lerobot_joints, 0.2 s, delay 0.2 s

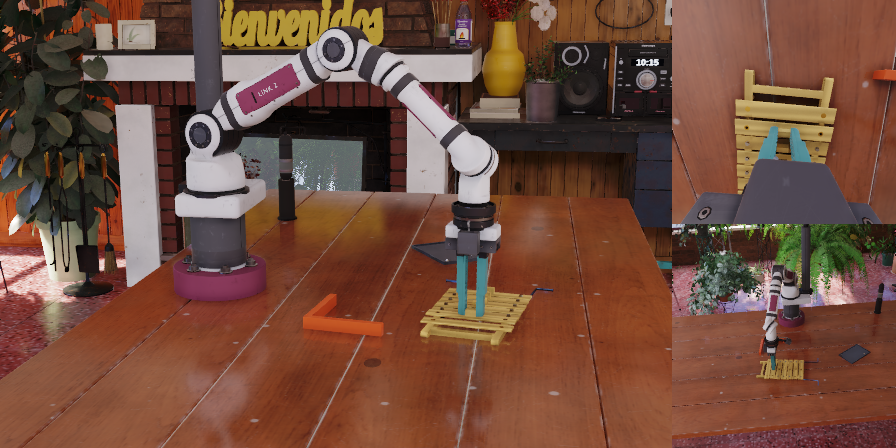R joints 16 55 78 -15 56 68, 470 -135 30, 0 0 -100, -99 16 0, 17. Camera 556 -1611 514, -20 95 -23, 98 20 -1
{"j1.pos": 16.0, "j2.pos": 54.6, "j3.pos": 77.6, "j4.pos": -15.0, "j5.pos": 55.9, "j6.pos": 68.2, "grip.pos": 21}

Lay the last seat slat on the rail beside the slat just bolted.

{"j1.pos": 16.0, "j2.pos": 55.0, "j3.pos": 77.6, "j4.pos": -14.8, "j5.pos": 55.4, "j6.pos": 68.4, "grip.pos": 17}
